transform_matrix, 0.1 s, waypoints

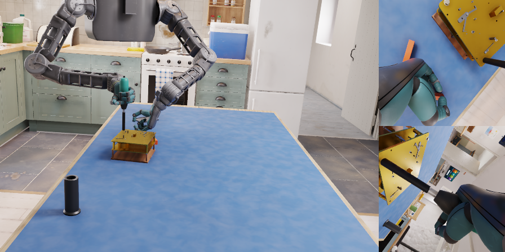R 516 -204 210, 70 -71 -10, 71 70 -4, 0, tips 13 33 123, 19 38 121, 6 42 77, -10 38 74. L 382 -85 75, -56 -77 -30, -38 -8 92, 4, tips 17 -33 107, 18 -61 108, 7 -44 75, -10 -40 66. Base. Camera 1931 -722 567, -82 50 -28, 50 86 6
right matrix: -0.097 0.712 0.695 0.516 0.045 0.701 -0.712 -0.204 -0.994 -0.037 -0.100 0.210; gripper: 0.000; thumb: 0.013 0.033 0.123; index: 0.019 0.038 0.121; middle: 0.006 0.042 0.077; ring: -0.010 0.038 0.074
left matrix: 0.734 -0.382 -0.562 0.382 -0.631 -0.079 -0.772 -0.085 0.250 0.921 -0.299 0.075; gripper: 0.004; thumb: 0.017 -0.033 0.107; index: 0.018 -0.061 0.108; middle: 0.007 -0.044 0.075; ring: -0.010 -0.040 0.066
base: 0.000 0.000 0.000

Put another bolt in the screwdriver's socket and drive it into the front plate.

right matrix: -0.093 0.713 0.695 0.516 0.047 0.700 -0.712 -0.204 -0.995 -0.033 -0.099 0.218; thumb: 0.030 0.070 0.104; index: 0.024 0.016 0.104; middle: 0.006 0.042 0.072; ring: -0.010 0.041 0.066
left matrix: 0.734 -0.382 -0.562 0.382 -0.631 -0.079 -0.772 -0.085 0.250 0.921 -0.299 0.076; ring: -0.010 -0.041 0.064
